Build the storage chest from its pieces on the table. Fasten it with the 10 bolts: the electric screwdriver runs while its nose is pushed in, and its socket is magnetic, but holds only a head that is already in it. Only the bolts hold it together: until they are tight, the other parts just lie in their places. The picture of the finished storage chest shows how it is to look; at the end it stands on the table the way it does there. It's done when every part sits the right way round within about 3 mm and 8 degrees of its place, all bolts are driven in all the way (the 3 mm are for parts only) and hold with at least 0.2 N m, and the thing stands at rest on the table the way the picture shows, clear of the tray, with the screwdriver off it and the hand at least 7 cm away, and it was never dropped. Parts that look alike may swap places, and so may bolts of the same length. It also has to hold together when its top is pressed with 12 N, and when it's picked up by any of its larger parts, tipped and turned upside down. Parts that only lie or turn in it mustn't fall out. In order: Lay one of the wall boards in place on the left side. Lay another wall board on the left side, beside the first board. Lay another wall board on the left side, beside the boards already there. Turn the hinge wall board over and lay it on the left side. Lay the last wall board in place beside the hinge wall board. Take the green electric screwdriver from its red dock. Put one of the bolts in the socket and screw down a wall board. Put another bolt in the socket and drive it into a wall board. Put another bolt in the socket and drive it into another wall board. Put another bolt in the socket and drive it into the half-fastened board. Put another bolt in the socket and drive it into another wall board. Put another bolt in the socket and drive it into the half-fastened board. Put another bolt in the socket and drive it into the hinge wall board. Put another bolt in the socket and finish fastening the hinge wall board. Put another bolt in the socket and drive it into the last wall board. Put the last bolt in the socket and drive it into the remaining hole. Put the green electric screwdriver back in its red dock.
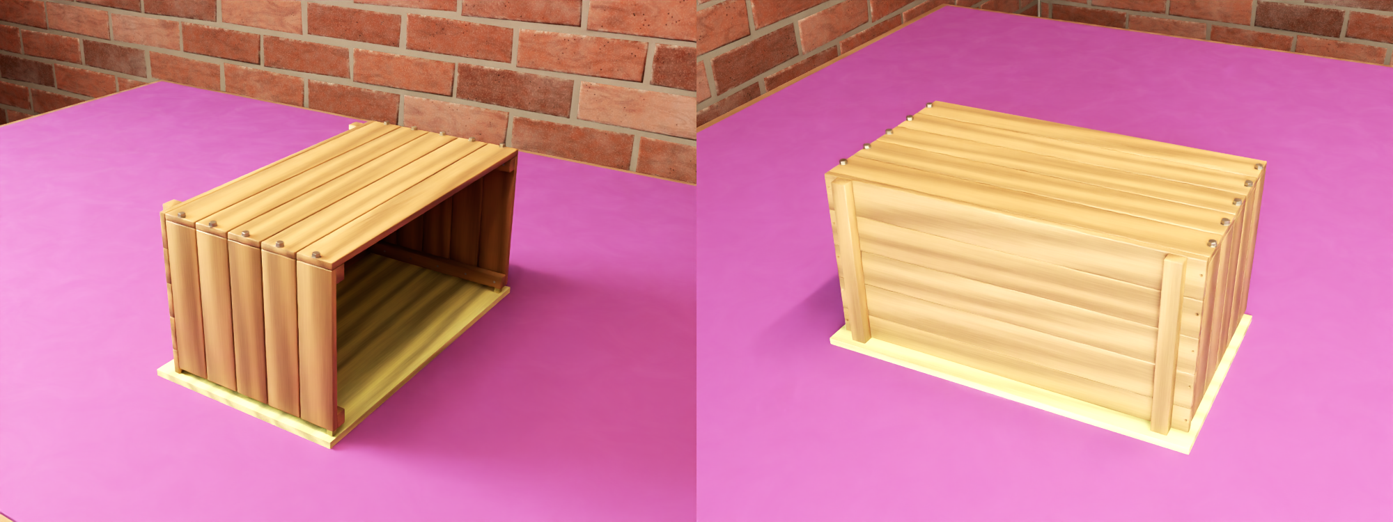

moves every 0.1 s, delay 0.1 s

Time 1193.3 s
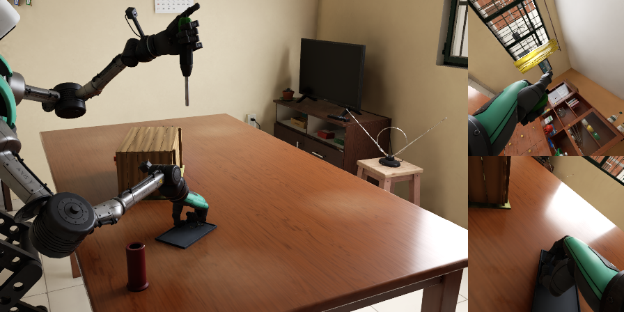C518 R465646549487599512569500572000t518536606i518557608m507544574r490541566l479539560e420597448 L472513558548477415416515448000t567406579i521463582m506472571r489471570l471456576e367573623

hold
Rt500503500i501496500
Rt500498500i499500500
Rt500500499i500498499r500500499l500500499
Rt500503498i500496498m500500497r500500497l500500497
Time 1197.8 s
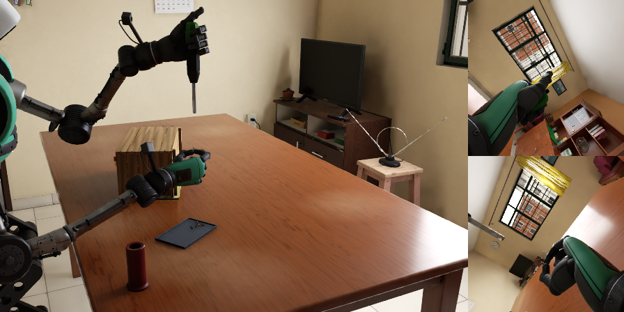C518 R472595560506484599600499494000t518539606i519552608m507545563r490543556l478542551e384619458 L482516550575477438440515422000t567406579i521463582m505472571r489471570l471456576e379587599

R499498500501501500500
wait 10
Ri501495497
hold
hold
hold
hold
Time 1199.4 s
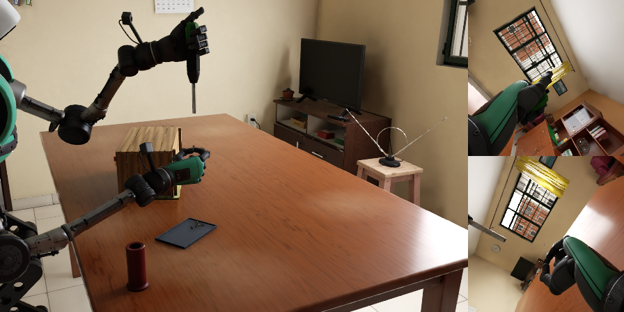C518 R472595561507483598600500493000t518540606i519552608m507545563r490543556l478542551e382620461 L482516550575477439440515421000t567406579i521463582m505472571r489471570l471456576e380587598

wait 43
Rt500503499
hold
hold
hold
hold
hold
hold
hold
hold
hold
R500499500501500500500 L499500500501498500500
R500499500502500500500 L499503502501494500500
R499500500503500500500 L499507503500489501500e500508489
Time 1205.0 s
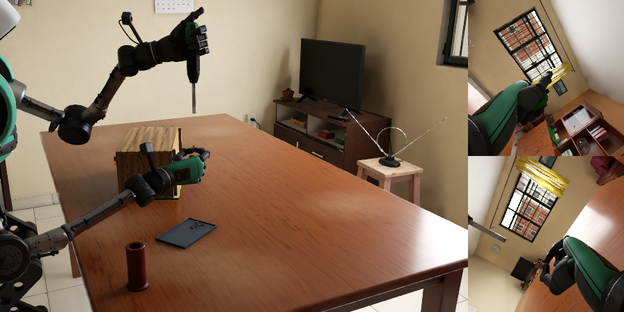C518 R472595561507482598600500493000t518540606i519552608m507545563r490543556l478542551e382620461 L482516550576477439441515421000t567406579i521463582m505472571r489471570l471456576e380587598

R499500500504500500500 L501510503500486501500
R500500500505500500500 L502512504501483500500
R500500500504500500500 L502513505501482500500e502506483
R500500500503500500500 L501512504501482501500e504499490
L501511505500482501500e507493496
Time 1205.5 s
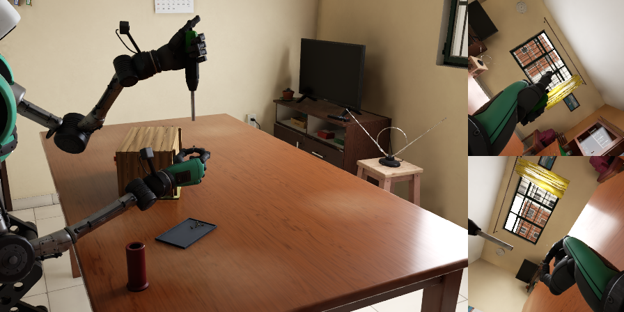C518 R472595561507476597600501493000t518540606i519552608m507545563r490543556l478542551e385619458 L483522553589477460463515409000t567406579i521463582m505472571r489471570l471456576e380591590

Ri501495496 L501512505500482500500e507490498
R499500500 L502517505500483500500e507491499
L501520504501487500500e505492502
L501522503501492501500e501497505
L501519502
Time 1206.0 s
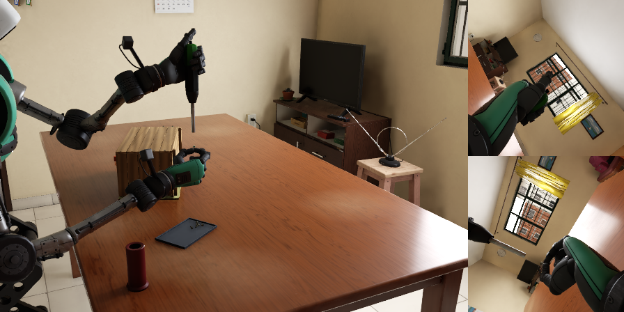C518 R472595561507474596600501493000t518540606i519552608m507545563r490543556l478542551e386619457 L483531557596477487490516402000t567406579i521463582m505472571r489471570l471456576e383588589

L500515500
R499499500 L499509499
R499498500
hold
hold
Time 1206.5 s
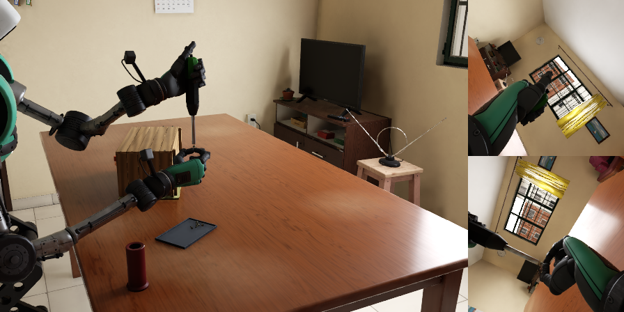C518 R472594561507474596600501492000t518540606i519552608m507545563r490543556l478542551e386619457 L484538557597477490493516402000t567406579i521463582m505472571r489471570l471456576e381589590

L500499499499500501500
hold
hold
hold
hold
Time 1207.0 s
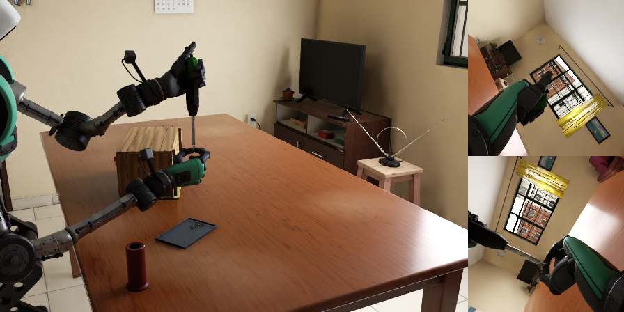C518 R472594561507474596600501492000t518540606i519552608m507545563r490543556l478542551e386619457 L484538557597477490493515401000t567406579i521463582m506472571r489471570l471456576e382589589

hold
L499498500
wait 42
L500499500
L500500500501501500500
hold
L500499500500501501500
hold
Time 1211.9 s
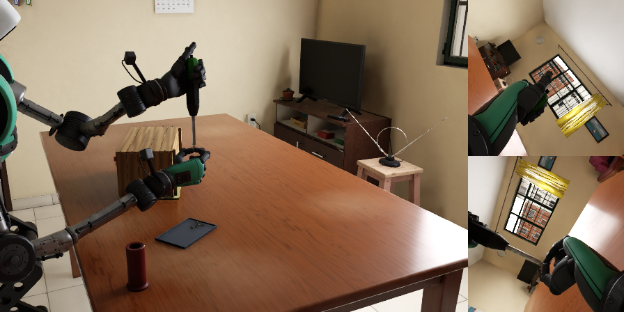C518 R472594561507474596600501492000t518540606i519552608m507545563r490543556l478542551e386619457 L484538557597477489492516402000t567406579i521463582m505472571r489471570l471456576e381589590

hold
L499499500
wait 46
L500500499
L500502498
L500502499500499501500
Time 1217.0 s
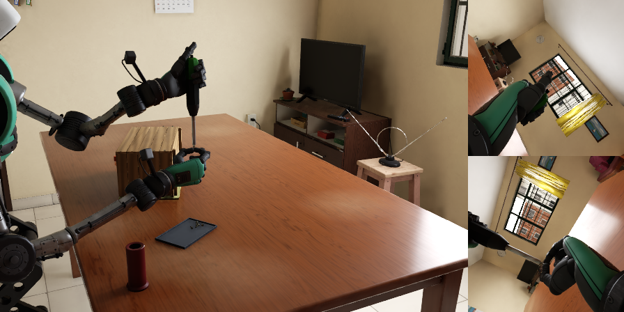C518 R472594561507474596600501492000t518540606i519552608m507545563r490543556l478542551e386619457 L484538557597477488492515402000t567406579i521463582m505472571r489471570l471456576e381589590

L500501502500497501500e502497500
L500499503500495500500
L499499501500494500500
L499499498501498501500
L499499497501502501500
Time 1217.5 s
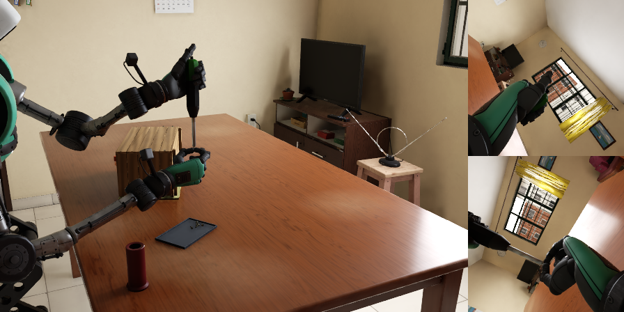C518 R472594561507474596600501492000t518540606i519552608m507545563r490543556l478542551e386619457 L484539558597477495498515401000t567405579i521463582m505472571r489471570l471456576e382589588

L499499497500507500500
L499499497500510500500
L499499498500510501500
L499499499500508501500
L499499500500503500500
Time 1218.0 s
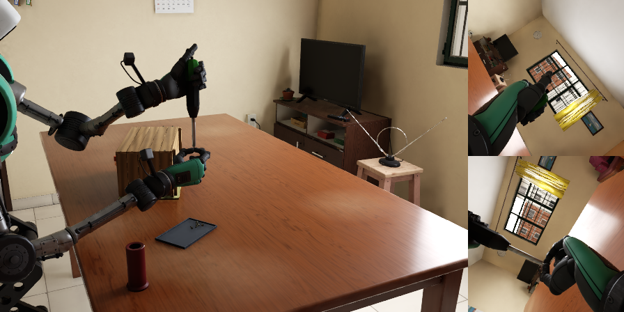C518 R472594561507474596600501493000t518540606i519552608m507545563r490543556l478542551e386619457 L484539556596477482485516402000t567405579i521463582m505472571r489471570l471456576e380590592

L499499500500498500500
L500499500500494500500
L500499500500494501500
L499498500500496501500
L499498501500498500500
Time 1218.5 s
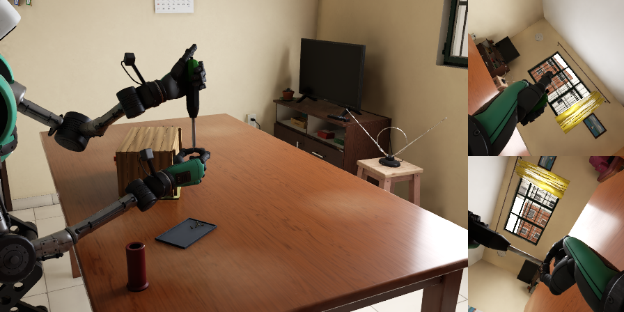C518 R472594561507474596600501493000t517540606i519552608m507545563r490543556l478542551e386619457 L484539556596477486490515402000t567405579i521463582m505472571r489471570l471456576e381590591

L499497501
L500495501
L500494500
Le501496502
hold
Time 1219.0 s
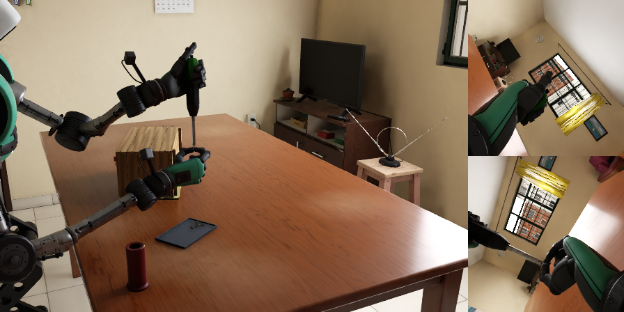C518 R472594561507474596600501492000t518540606i519552608m507545563r490543556l478542551e386619457 L484538557596477488491515402000t567405579i521463582m505472571r489471570l471456576e381590590

L499498500
hold
hold
hold
hold
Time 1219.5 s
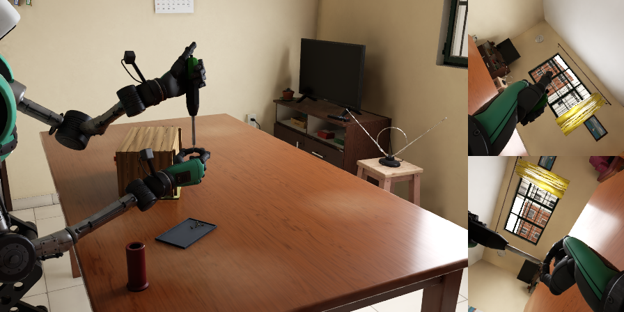C518 R472594561507475596600501493000t517539606i519552608m507545563r490543556l478542551e386619457 L484538557596477488491515402000t567405579i521463582m505472571r489471570l471456576e381589590

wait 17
R500500500t501502499i501497498
Rt500501500i500499500
Rt500499500i500501500
Rt500498500i500502500
Rt500497500i500503500
Rt500497500i499505500m500499502r500499501l500499501
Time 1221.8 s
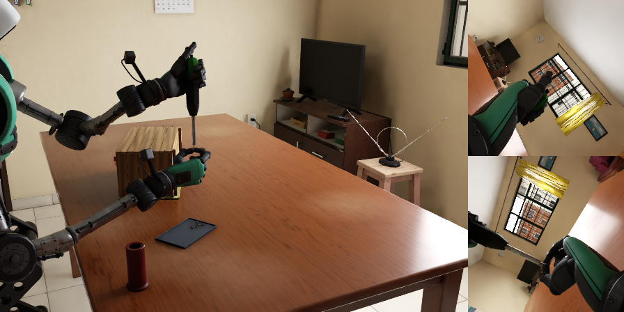C518 R472595561507474596600501493000t517539606i519553608m507545563r490543556l478542551e386619457 L484538557596477487491515402000t567405579i521463582m505472571r489471570l471456576e381589590

Rt500499500m500499505r500499502l500500503
Rm499499506r500498506l500499504
R499500498m499500506r500499504l501498506 L500496500
R499502494m499500506r500498506 L500490500
R499504491499499500500m500500505r500499505l500499502 L499481503
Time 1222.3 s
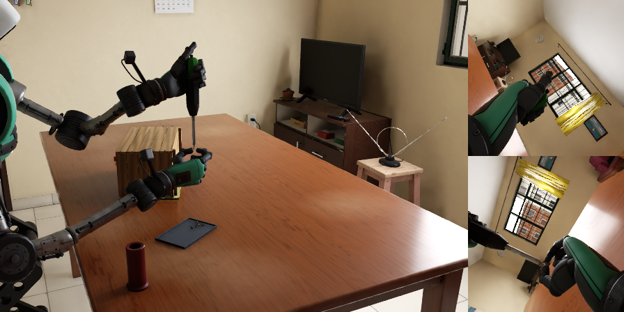C518 R472595561507474596600501492000t517537606i518558608m506544569r490541561l478541555e386618457 L484538557596477488491515402000t567405579i521463582m505472571r489471570l471456576e381589590

R499505491497498498500r500499503l500500502 L495472509500499501500
R499502494494496496500m500500502r500500502 L491466517e504489510
R501496503491495494500 L487462525500498501500
R502490511488494493500r500500501 L485461531501497501500
R503488515487493492500l501499501 L486459533500497500500e501485517
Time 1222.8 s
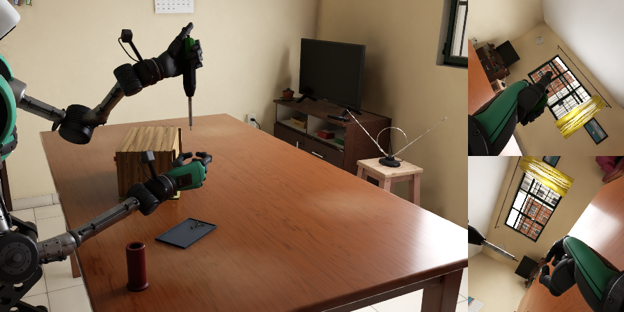C518 R472596558502482598600496497000t517537606i518558608m506543574r490540565l478540559e392615449 L481524563597477489492515401000t567405579i521463582m505472571r489471570l471456576e383585594

R503488514487493492500 L488460535500497500500
R503489514488494492500 L488461537500497500500
R501489515488494492500 L486467540500497501500e496487521
R500489516487493492500 L482473543500496501500e491486529
R500489517487493492500 L480478546500496500500
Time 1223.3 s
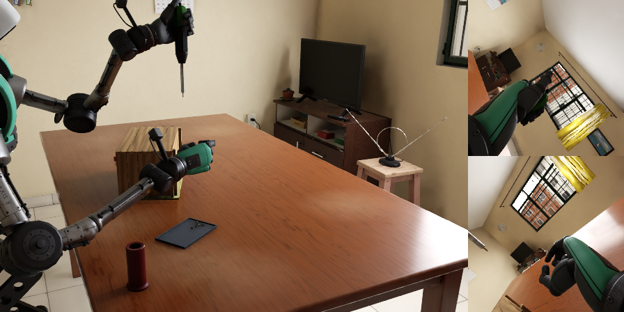C518 R473591566489504599598482511000t517537606i518558608m506543574r490540566l479539560e404610449 L474505582597477494497515401000t567405579i521463582m505472571r489471570l471456576e382578603

R502488516487493493500 L481482547500497500500e483494528
R502488515487494493500 L482486548500497501500
R502488515488494492500 L482491548500497501500e478499525
R501488515488493492500 L481497547500497501500
R501487515487493492500 L480499548500497500500e473504524
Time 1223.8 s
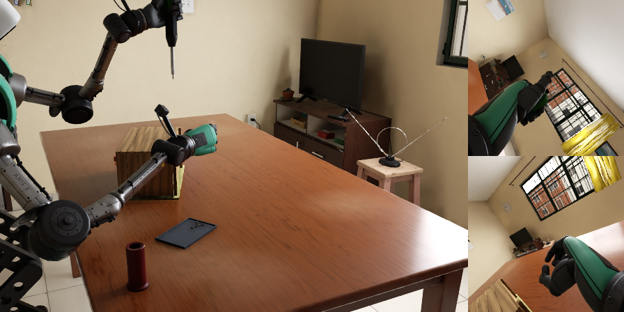C518 R473587574480529594592474528000t517537606i518558608m506543574r490540566l479539560e418601452 L465497607597477500503515401000t567405579i521463582m505472571r489471570l471456576e374575616

R501488515487494492500 L480502549500497500500
R501489516488494492500 L482506550500496501500e470506521
R501488516488493492500 L483510548500497501500
R500488516487493492500 L482515546500497501500e465509516
R501488515487494492500 L481521543500497500500
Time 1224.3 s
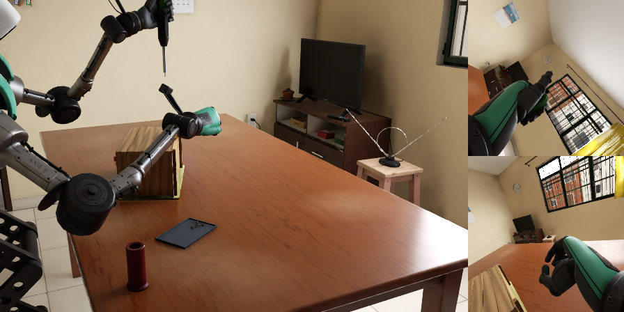C518 R474582582475552582584469545000t517537606i518558608m506543574r490540566l479539560e429590459 L455500633597477505509515402000t567405579i521463582m505472571r489471570l471456576e359578627

R501488515488494492500 L481526540500496500500e463512511
R501488516488494492500 L484531538500496501500
R502488517487494492500 L487535535500496501500
R502488517487494492500 L489538532500497501500e469513500
R501489518488493493500 L489540530500497501500
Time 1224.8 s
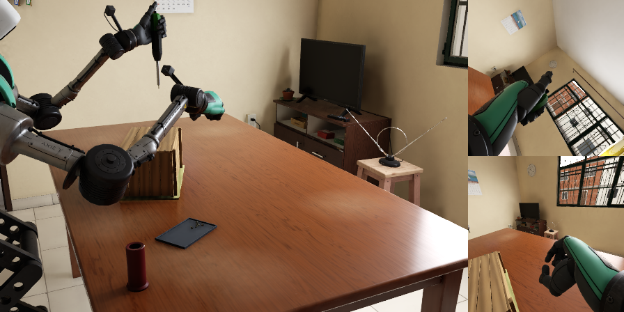C518 R475577590475572565573470561000t517537606i518558608m506543574r490540566l479539560e436579470 L447514654597477511514515402000t567405579i521463582m505472571r489471570l471456576e341585631

R501488518488493492500 L487540529500497500500
R500488518488494492500 L487541528499497500500e483526484
R500488517488494492500 L489541526500497501500e491531477
R500489516487494492500 L493539519e497531473
R500489514488494492500 L496534511500498501500
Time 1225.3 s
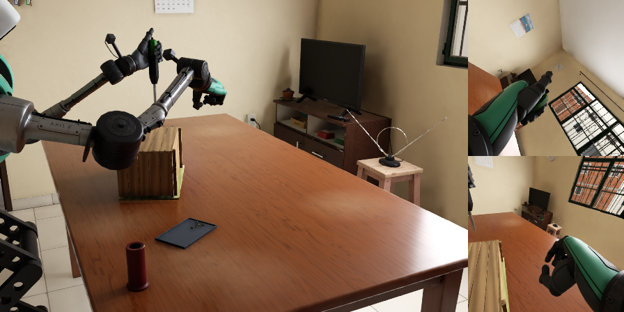C518 R475572599479587544561476575000t517537606i518558608m506543574r490540566l479539560e439566486 L441536669596477515519515403000t567405579i521463582m505472571r489471570l471456576e329596625

R500490512490495493500 L497527504
R500494508493497495500 L498518501
R499497504 L500508500
L500501499
R500499499500500500500
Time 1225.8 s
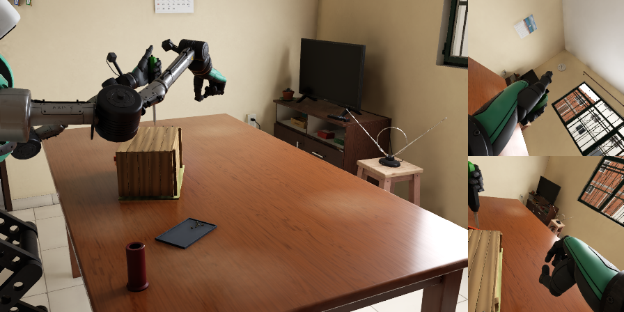C518 R475569604485595529553483583000t517537606i518558608m506543574r490540566l479539560e437555497 L439549673596478517521515403000t567405579i521463582m505472571r489471570l471456576e329604617

hold
hold
hold
hold
hold
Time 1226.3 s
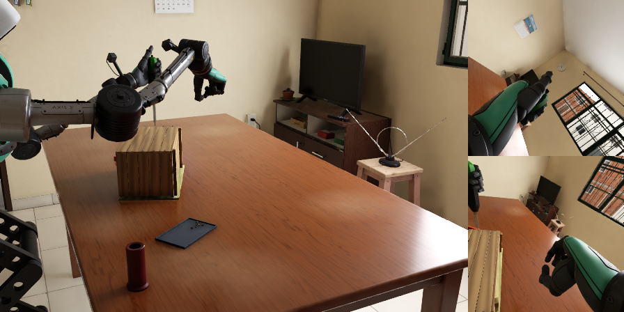C518 R476569604485595529553483583000t517537606i518558608m506543574r490540566l479539560e437555497 L439549673596478517521515403000t567405579i521463582m505472571r489471570l471456576e329604617

hold
hold
hold
hold
hold
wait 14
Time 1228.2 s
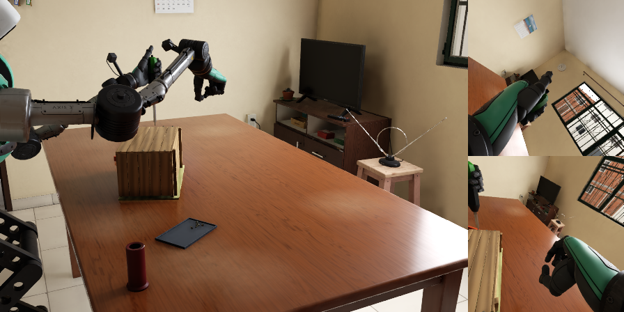C518 R476569604485595529553483583000t517537606i518558608m506543574r490540566l479539560e437555497 L439549673596478517521515403000t567405579i521463582m505472571r489471570l471456576e329604617

hold
hold
hold
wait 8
L499499500
L497501502
